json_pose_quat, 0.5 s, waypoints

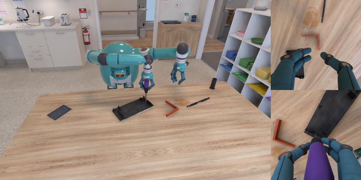R 431 184 926, -5 1 -100, -50 -86 2, 24, tips 0 -20 144, 12 22 146, -12 20 145. L 522 379 1022, 0 0 -100, 91 41 0, 24, tips 0 21 145, 12 -20 147, -12 -20 147. Base. Camera 1442 -44 1586, -83 12 -55, 14 99 0
{"right": {"position": [0.431, 0.184, 0.926], "rotation": [0.002, 0.965, -0.260, -0.023], "gripper": 0.024, "thumb": [0.000, -0.020, 0.144], "index": [0.012, 0.022, 0.146], "middle": [-0.012, 0.020, 0.145]}, "left": {"position": [0.522, 0.379, 1.022], "rotation": [0.001, -0.545, -0.838, -0.001], "gripper": 0.024, "thumb": [0.000, 0.021, 0.145], "index": [0.012, -0.020, 0.147], "middle": [-0.012, -0.020, 0.147]}, "base": [0.000, 0.000, 0.000]}

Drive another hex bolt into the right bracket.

{"right": {"position": [0.431, 0.184, 0.923], "rotation": [0.001, 0.965, -0.261, -0.021], "gripper": 0.010, "thumb": [0.000, 0.006, 0.131], "index": [0.012, -0.001, 0.137], "middle": [-0.012, -0.001, 0.136]}, "left": {"gripper": 0.025, "thumb": [0.000, 0.022, 0.145], "index": [0.012, -0.020, 0.146], "middle": [-0.012, -0.021, 0.147]}}
